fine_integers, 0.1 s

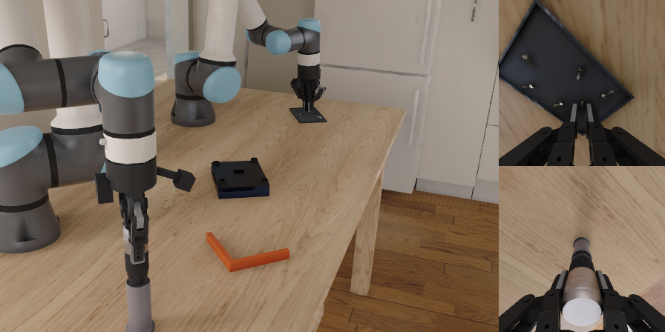R 443 -597 167, 0 -1 -100, 64 -77 1, 37. L 391 662 29, 4 6 -100, -96 28 -2, 10. Camera 890 -1310 658, -31 86 -39, 94 35 2
44296,-59661,16704,29460,10683,-107,3735,39051,66201,2901,-18451,24600,345,996

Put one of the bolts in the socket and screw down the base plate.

44297,-59662,16695,29471,10684,-121,2762,39046,66197,2894,-18446,24596,344,0
